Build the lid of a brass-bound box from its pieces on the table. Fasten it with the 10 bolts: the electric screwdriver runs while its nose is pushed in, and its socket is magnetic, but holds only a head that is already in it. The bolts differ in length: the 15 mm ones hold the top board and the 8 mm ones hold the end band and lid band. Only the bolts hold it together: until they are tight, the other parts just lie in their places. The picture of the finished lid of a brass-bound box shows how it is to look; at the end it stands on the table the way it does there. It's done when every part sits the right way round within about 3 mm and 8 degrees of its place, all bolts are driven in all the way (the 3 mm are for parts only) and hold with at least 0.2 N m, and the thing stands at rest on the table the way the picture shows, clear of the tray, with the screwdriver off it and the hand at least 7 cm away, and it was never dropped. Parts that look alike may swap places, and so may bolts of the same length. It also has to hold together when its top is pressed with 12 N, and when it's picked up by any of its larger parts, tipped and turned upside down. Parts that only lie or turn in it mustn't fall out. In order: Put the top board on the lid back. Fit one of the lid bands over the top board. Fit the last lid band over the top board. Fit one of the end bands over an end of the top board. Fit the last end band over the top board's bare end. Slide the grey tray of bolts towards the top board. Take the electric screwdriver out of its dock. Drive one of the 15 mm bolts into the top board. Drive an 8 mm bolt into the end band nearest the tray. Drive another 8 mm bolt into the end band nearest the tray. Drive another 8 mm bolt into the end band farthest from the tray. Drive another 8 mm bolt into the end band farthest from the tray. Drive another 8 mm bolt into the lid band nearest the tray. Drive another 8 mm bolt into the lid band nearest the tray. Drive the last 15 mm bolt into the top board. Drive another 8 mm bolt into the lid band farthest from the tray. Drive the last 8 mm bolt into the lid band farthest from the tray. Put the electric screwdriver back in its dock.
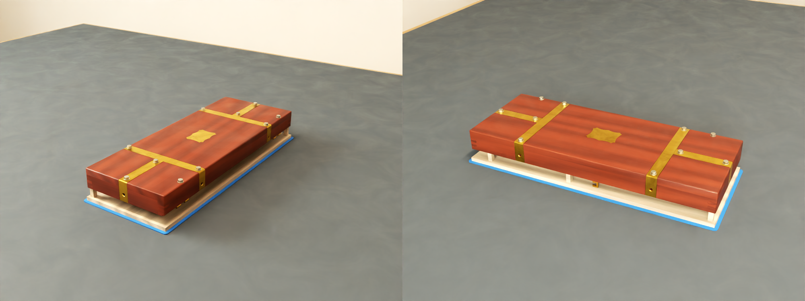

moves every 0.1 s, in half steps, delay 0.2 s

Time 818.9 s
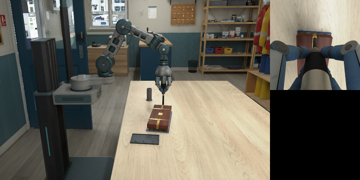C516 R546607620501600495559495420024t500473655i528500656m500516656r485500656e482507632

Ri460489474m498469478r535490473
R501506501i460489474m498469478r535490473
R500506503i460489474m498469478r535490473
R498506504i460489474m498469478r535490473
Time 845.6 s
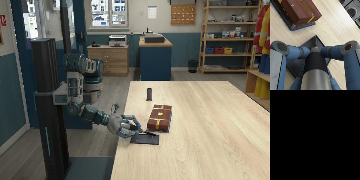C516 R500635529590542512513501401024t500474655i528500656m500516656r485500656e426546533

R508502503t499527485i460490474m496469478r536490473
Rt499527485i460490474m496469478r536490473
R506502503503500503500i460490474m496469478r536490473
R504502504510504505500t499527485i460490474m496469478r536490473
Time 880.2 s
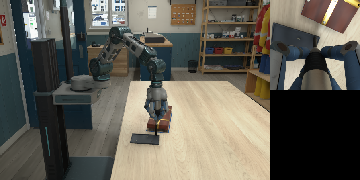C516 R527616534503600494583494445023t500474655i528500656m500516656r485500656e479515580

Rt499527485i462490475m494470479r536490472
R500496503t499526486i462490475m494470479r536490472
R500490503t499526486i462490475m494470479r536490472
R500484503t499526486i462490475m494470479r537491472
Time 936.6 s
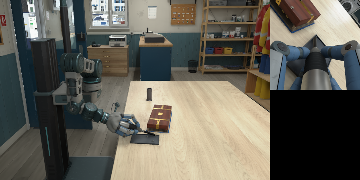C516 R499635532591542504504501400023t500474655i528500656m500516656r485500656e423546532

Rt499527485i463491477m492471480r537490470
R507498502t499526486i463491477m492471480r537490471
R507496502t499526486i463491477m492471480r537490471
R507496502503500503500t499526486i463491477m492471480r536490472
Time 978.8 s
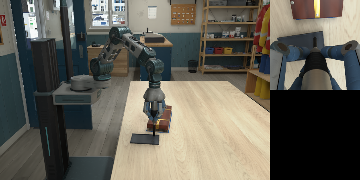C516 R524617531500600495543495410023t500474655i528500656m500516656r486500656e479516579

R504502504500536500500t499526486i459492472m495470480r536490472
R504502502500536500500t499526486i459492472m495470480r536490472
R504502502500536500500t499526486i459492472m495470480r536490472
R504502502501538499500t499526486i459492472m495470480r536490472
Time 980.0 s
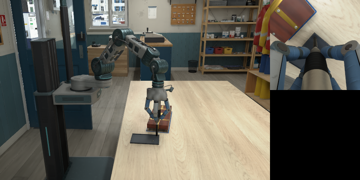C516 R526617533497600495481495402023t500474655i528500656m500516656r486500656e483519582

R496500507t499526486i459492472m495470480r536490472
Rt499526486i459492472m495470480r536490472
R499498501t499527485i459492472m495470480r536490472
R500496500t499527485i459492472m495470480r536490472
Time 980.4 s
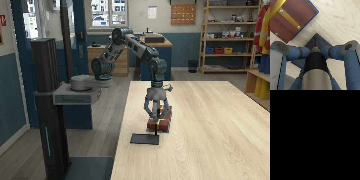C516 R525616534497600495481495402023t500474655i528500656m500516656r486500656e482517583

R501490501t499526486i459492472m495470480r536490472
R501482501t499526486i459492472m495470480r536490472
R500484500t499526486i459492472m495470480r536490472
Rt499526486i459492472m495470480r536490472
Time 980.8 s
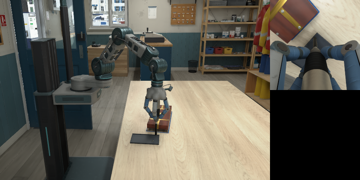C516 R525615535497600495481495402023t500474655i528500656m500516656r486500656e482517583

Rt499526486i459492472m495470480r536490472
R500496500t499526486i459492472m495470480r536490472
Rt499526486i459492472m495470480r536490472
Rt499526486i459492472m495470480r536490472
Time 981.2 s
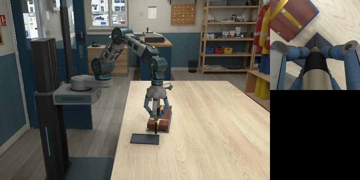C516 R525614535497600496481495402023t500474655i528500656m500516656r486500656e482517583

Rt499526486i459492472m495470480r536490472
Rt499526486i459492472m495470480r536490472
Rt499526486i459492472m495470480r536490472
R497498500500498497500t499526486i459492472m495470480r536490472
R476500498499494482500t499526486i459492472m495470480r536490472
R451504494501490463500t499526486i459492472m495470480r536490472
R431508493503488448500t499527485i459492472m495470480r536490472
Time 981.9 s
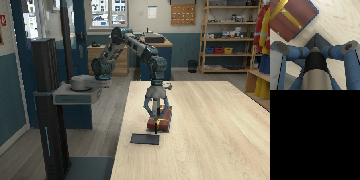C516 R524615534502600495483496402023t500474655i528500656m500516656r486500656e479515583

R427514492502486441500t499526486i459492472m495470480r536490472
R428522493502484438500t499526486i459492472m495470480r536490472
R431528493502484438500t499526486i459492472m495470480r536490472
R435534489502484438500t499527485i459492472m495470480r536490472
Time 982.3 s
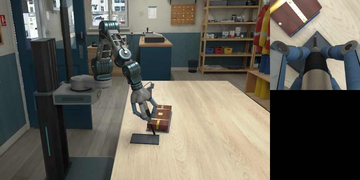C516 R511618533541591499493502400023t500474655i528500656m500516656r485500656e459508577

R441540484502484438500t499527485i459492472m495470480r536490473
R448544483501486436500t499526486i459492472m495470480r535490473
R454548483499486438500t499526486i459492472m495470480r535490474
R465542486500488450500t499526485i459492472m495470479r535490473
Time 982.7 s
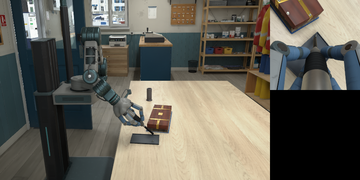C516 R500626530576565506505503400023t500474655i528500656m500516656r485500656e437522549

R478534491501492466500t499527485i459492472m495470479r535490473
R490520498501496483500t499527486i459492472m495470480r535490474
Rt499526486i459492472m495470480r535490474
R499500501t499526486i459492472m495470480r535490474
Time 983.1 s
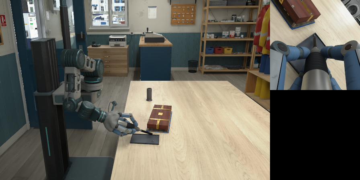C516 R495632528590543511512501401023t500474655i528500656m500516656r485500656e422543534

Rt499526486i459492472m495470479r535490473
R500498500500500500500t499526486i459492472m495470480r535490473
R500498500i459492472m495470479r535490473
Rt499526486i459492472m495470480r535490474
Rt499526486i459492472m495470480r535490474
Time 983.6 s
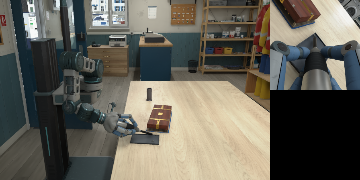C516 R495632528590542511512501401023t500474655i528500656m500516656r485500656e422544534

Ri459492472m495470479r535490473
R499498501i459492472m495470479r535490473
Ri459492472m495470479r535490473
Ri459492472m495470479r535490473
Ri459492472m495470479r535490473
Ri459492472m495470479r535490473
Ri459492472m495470479r535490473
Ri459492472m495470479r535490473
Ri459492472m495470479r535490473
Ri459492472m495470479r535490473
Ri459492472m495470479r535490473
Ri459492472m495470479r535490473
Ri459492472m495470479r535490473
Ri459492472m495470479r535490473
Ri459492472m495470479r535490473
Ri459492472m495470479r535490473
Ri459492472m495470479r535490473
Ri459492472m495470479r535490473
Ri459492472m495470479r535490473
Ri459492472m495470479r535490473
Ri459492472m495470479r535490473
R504502502i459492472m495470479r535490473
R514506503500498500500i459492472m495470479r535490473
R520508504i459492472m495470479r535490473
R515508502i459492472m495470479r535490473
R511504503i459492472m495470479r535490473
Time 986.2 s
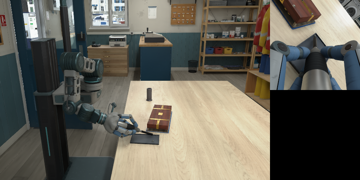C516 R497634528590542512513501401023t500474655i528500656m500516656r485500656e424545533

R508500503i459492472m495470479r535490473
R508500503i459492472m495470479r535490473
R508500503i459492472m495470479r535490473
R507500502t499526485i459492472m495470479r536490472
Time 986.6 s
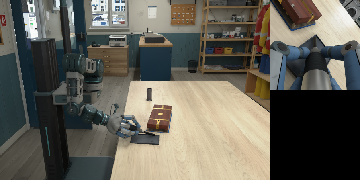C516 R500635529590542512513501401023t500474655i528500656m500516656r485500656e426546533

R507500502t499526485i459492472m495470479r536490472
R507502502t499526485i459492472m495470479r535490473
R508502503t499526486i459492472m495470479r535490473
R508502503t499526486i459492472m495470479r536490472
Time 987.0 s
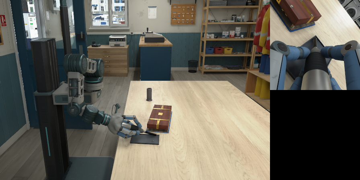C516 R501635529590542512513501401023t500474655i528500656m500516656r485500656e427547533

R507502504t499526486i459492472m495470479r536490472
R507502504508502503500t499526486i459492472m495470479r536490473
R505502506521508505500t499526486i459492472m495470479r535490473
R504502504529512508500t499526486i459492472m495470479r535490473
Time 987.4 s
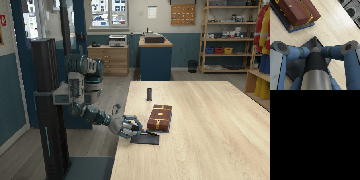C516 R502635529590541512512502401023t500474655i528500656m500516656r485500656e428547533

R504502504534514510500t499526486i459492472m495470479r535490473
R503502506534514510500t499526486i459492472m495470479r536490472
R503502506532514508500t499526486i459492472m495470479r536490472
R503502506532514508500t499526486i459492472m495470479r536490472
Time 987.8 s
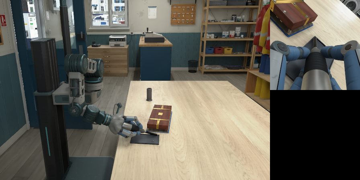C516 R502635529590543512502523403023t500474655i528500656m500516656r485500656e428546533

R504502504535514508500t499526486i459492472m495470479r535490473
R504502504535514508500t499526486i459492472m495470479r535490473
R504502504534514510500t499526486i459492472m495470479r536490472
R504502504534514510500t499526486i459492472m495470479r536490472
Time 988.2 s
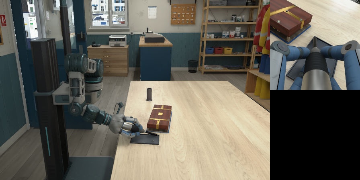C516 R502635530589543513491546412023t500474655i528500656m500516656r485500656e428546533

R504502504534514510500t499526486i459492472m495470479r536490472
R504502507534514510500t499526486i459492472m495470479r536490472
R504502507534514510500t499525486i459492472m495470479r536490472
R504504504534514510500t499526486i459492472m495470479r536490472
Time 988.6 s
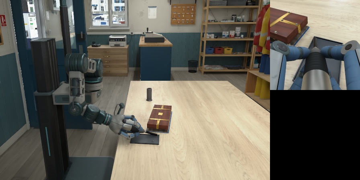C516 R502635530589544515480565427023t500474655i528500656m500516656r485500656e428545532

R504504504534514510500t499526486i459492472m495470479r536490472
R504502504534514510500t499526486i459492472m495470479r536490472
R504502504534514510500t499525486i459492472m495470479r536490472
R504502504522508506500t499525486i459492472m495470479r536490472
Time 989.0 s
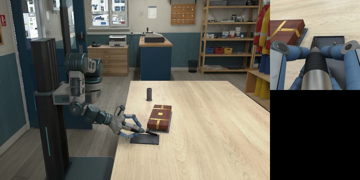C516 R502635531588544516470579447023t500474655i528500656m500516656r485500656e428545532

R506502503504500504500t499526486i459492472m495470479r536490472
R506502503487494501500t499526486i459492472m495470479r536490472
R506500503475488499500t499525486i459492472m495470479r536490472
R504500502468484497500t499525486i459493472m495470479r536490473
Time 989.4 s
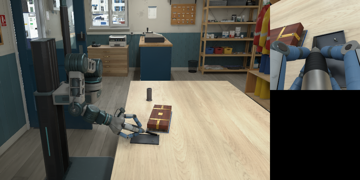C516 R502635531588544517466584457023t500474655i528500656m500516656r485500656e429545532

R506500500466484496500t499526486i459493472m495470479r535490473
R506500500466484496500t499526486i459493472m495470479r536490473
R506500500466484496500t499526486i459493472m495470479r535490473
R506500500468484495500t499526486i459493472m495469479r535490473
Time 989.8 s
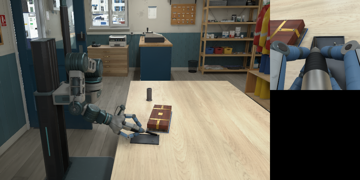C516 R502635530588545515474573436023t500474655i528500656m500516656r485500656e429545533

R506500500468484495500t499526486i459493472m495469479r536490473
R504500502465484494500t499526486i459493472m495469479r536490473
R506500503465484494500t499526486i459493472m495470479r535490473
R504500502468484495500t499526486i459493472m495470479r536490473
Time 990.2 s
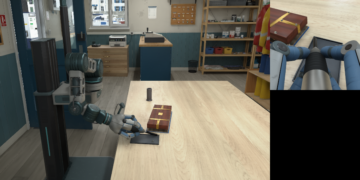C516 R502635530588544514485556418023t500474655i528500656m500516656r485500656e429545533

R503500500468484495500t499526486i459493472m495469479r536490473
R504500502468484495500t499526486i459493472m495469479r536490473
R506500500468484495500t499526486i459493472m495469479r536490472
R503500500466484496500t499526486i459493472m495469479r536490473
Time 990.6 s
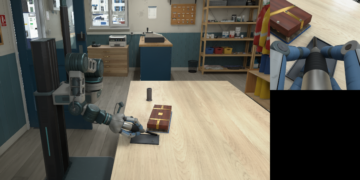C516 R502635530589543513496535406023t500474655i528500656m500516656r485500656e428545533

R504500502466482496500t499525486i459493472m495469479r535490473
R504500502469484496500t499526486i459493472m495469479r536490472
R504498502475488496500t499526486i459493472m495469479r536490472
R504498502485492498500t499526486i459493472m495469479r536490472
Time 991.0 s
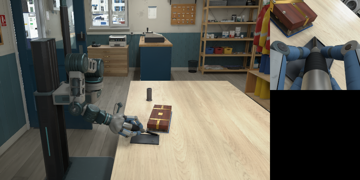C516 R502635529590543512508511401023t500474655i528500656m500516656r485500656e428546533

Rt499526486i459493472m495469479r535490473
Rt499525486i459493472m495469479r535490473
Rt499525486i459493472m495469479r536490473
Rt499526486i459493472m495469479r536490472
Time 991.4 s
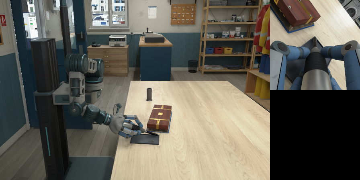C516 R503634529590542512513501401023t500474655i528500656m500516656r485500656e428546533

Rt499526486i459493472m495469479r536490473
Rt499526486i459493472m495469479r535490473
Rt499526486i459493472m495469479r535490473
Rt499525486i459493472m495469479r536490472
R499498501t499525486i459493472m495469479r536490472
R492494500t499526486i459493472m495469479r536490473
R483492499t499526486i459493472m495469479r536490473
R475490496t499526486i459493472m495469479r536490473
R472490493t499525486i459493472m495469479r536490472
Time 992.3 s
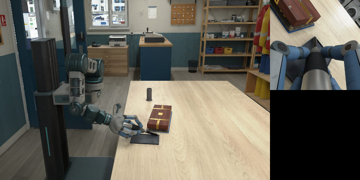C516 R502634529590542512513502401023t500474655i528500656m500516656r485500656e427545533

R470492495t499525486i459493472m495469479r536490472
R480494496t499526486i459493472m495469479r536490472
Rt499526486i459493472m495469479r536490473
R497498500t499526486i459493472m495469479r536490473
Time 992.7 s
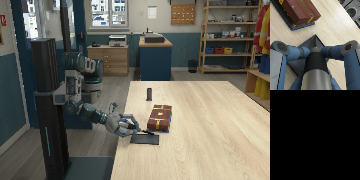C516 R496633528590542512513501401023t500474655i528500656m500516656r485500656e423544533

Rt499525487i459493472m495469479r536490473
Rt499525486i459493472m495469478r536490472
Rt499526486i459493472m495469479r536490472
Rt499526486i459493472m495469479r536490472
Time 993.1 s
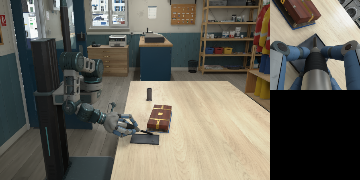C516 R495632528590542512513502401023t500474655i528500656m500516656r485500656e422544533

Rt499526486i459493472m495469479r536490473
Rt499525487i459493473m495469479r536490473
Rt499525486i459493472m495469478r536490472
Rt499526486i459493472m495469479r536490472
Rt499526486i459493472m495469479r536490472
Rt499526486i459493472m495469478r536490472
Rt499525486i459493472m495469478r536490472
Rt499525486i459493472m495469478r536490472
Rt499526486i459493472m495469479r536490473
Rt499526486i459493472m495469479r536490473
Rt499526486i459493472m495469479r536490472
Rt499525486i459493472m495469478r536490472
Rt499525486i459493472m495469478r536490472
Rt499526486i459493472m495469478r536490472
Rt499526486i459493472m495469479r536490472
Rt499526486i459493472m495469478r536490472
Rt499525486i459493472m495469478r536490472
Rt499525486i459493472m495469478r536490472
Rt499526486i459493472m495469478r536490472
Rt499526486i459493472m495469479r536490472
Rt499526486i459493472m495469478r536490472
Rt499525486i459493472m495469478r536490472
Rt499525486i459493472m495469478r536490472
Rt499526486i459493472m495469478r536490472
Rt499526486i459493472m495469479r536490472
Rt499526486i459493472m495469478r536490472
Rt499525486i459493472m495469478r536490472
Rt499525486i459493472m495469478r536490472
Rt499526486i459493472m495469478r536490472
Rt499526486i459493472m495469479r536490472
Rt499526486i459493472m495469478r536490472
Rt499525486i459493472m495469478r536490472
Rt499525486i459493472m495469478r536490472
Rt499526486i459493472m495469478r536490472
Rt499526486i459493472m495469478r536490472
Rt499526486i459493472m495469478r536490472
Rt499525486i459493472m495469478r536490472
Rt499525486i459493472m495469478r536490472
Rt499526486i459493472m495469478r536490472
Rt499526486i459493472m495469478r536490472
Rt499526486i459493472m495469478r536490472
Rt499525486i459493472m495469478r536490472
Rt499525486i459493472m495469478r536490472
R503488500498500504500t499526486i459493472m495469478r536490472
R508458500495500518500t499526486i459493472m495469478r536490472
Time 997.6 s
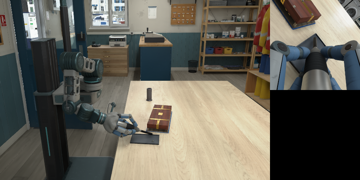C516 R495632528590542512513502401023t500474655i528500656m500516656r485500656e422544533

R515428505495498532500t499526486i459493472m495469478r536490472
R525406512493498542500t499525486i459493472m495469478r536490472
R530406524490498545500i459493472m495469478r536490472
R534420542490494542500t499526486i459493472m495469478r536490472
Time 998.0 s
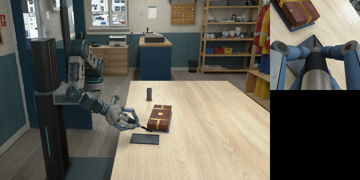C516 R498620529579560511513500401023t500474655i528500656m500516656r485500656e433522547

R537440564489492538500t499526486i459493472m495469478r536490472
R541458582490490534500t499525486i459493472m495469478r536490472
R542470598490490531500i459493472m495469478r536490472
R543476602489490529500t499526486i459493472m495469478r536490472
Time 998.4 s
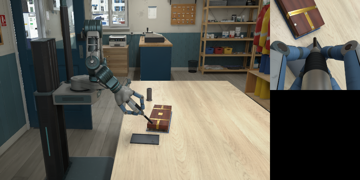C516 R505608541559580509519497402023t500474655i528500656m500516656r485500656e447504577

R544478603489488529500t499526486i459493472m495469478r536490472
R544480603490488531500t499526486i459493472m495469478r536490472
R543482602490488531500i459493472m495469478r536490472
R543484602489488529500i459493472m495469478r536490472
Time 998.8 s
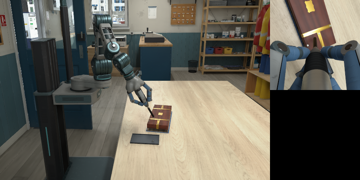C516 R513604563540591506527494404023t500474655i528500656m500516656r485500656e454500602

R543488605490490528500i459493472m495469478r536490472
R544490603490490528500t499525486i459493472m495469478r536490472
R544492601490488528500i459493472m495469478r536490472
R543492599490490528500t499526486i459493472m495469478r536490472
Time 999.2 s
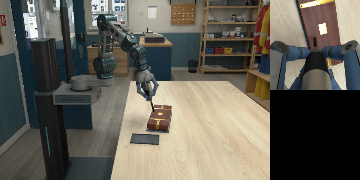C516 R522603584520598502536494407023t500474655i528500656m500516656r485500656e459499618

R541494591491492525500t499526486i459493472m495469478r536491472
R531496569492492518500t499526486i459493472m495469478r536491472
R518498543495494510500t499525487i459493473m495469479r536491472
R506498519498498504500t499525487i459493473m495469479r536491472
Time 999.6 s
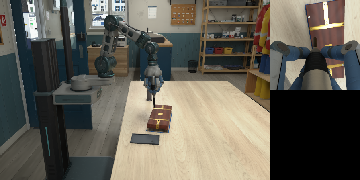C516 R529602603502600496544495410023t500474655i528500656m500516656r485500656e468501626

Rt499526486i459493472m495469478r536491471
Rt499526486i459493472m495469478r536491472
R499498499501500499500t499526486i459493472m495469478r536491472
Rt499526486i459493472m495469478r536491472
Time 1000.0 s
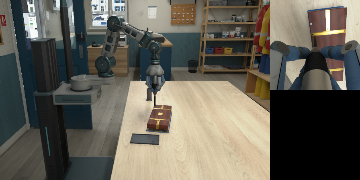C516 R530602605500600495544495411023t500474655i528500656m500516656r485500656e470502627

Rt499526486i459493472m495469478r536491471
R500496500t499525486i459493472m495469478r536491471
Rt499525486i459493472m495469478r536491472
Rt499526486i459493472m495469478r536491472
Rt499526486i459493472m495469478r536491472
